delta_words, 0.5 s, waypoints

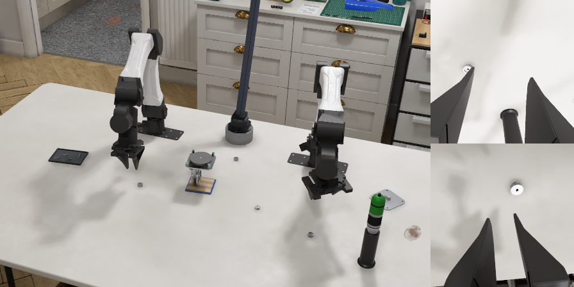R -245 1080 1593, -3 96 -27, 98 -2 -18, 27. L 322 1045 1413, 12 99 -1, 97 -11 21, 62. Camera 1150, 1 53 85, 100 -2 0

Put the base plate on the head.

R right 22 down 14 away 4 tipnear 5 ccw 4 tipleft 1 L right 73 down 7 away 17 tipnear 4 ccw 35 tipright 6 close 10
